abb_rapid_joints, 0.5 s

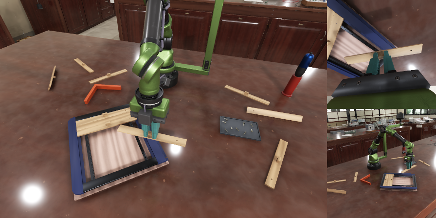R joints -12 33 1 89 -19 69 -7, 457 103 107, -1 0 -100, -1 100 0, 17. Camera 785 231 508, -72 -20 -66, -29 96 2
MoveAbsJ [-12.2,32.5,0.7,88.9,-19.3,69.0,-6.9], vmax, fine, tool0;
g_MoveTo 16.7;

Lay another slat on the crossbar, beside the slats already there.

MoveAbsJ [5.7,27.6,4.4,97.9,-20.5,64.0,-46.2], vmax, fine, tool0;
g_MoveTo 0.0;
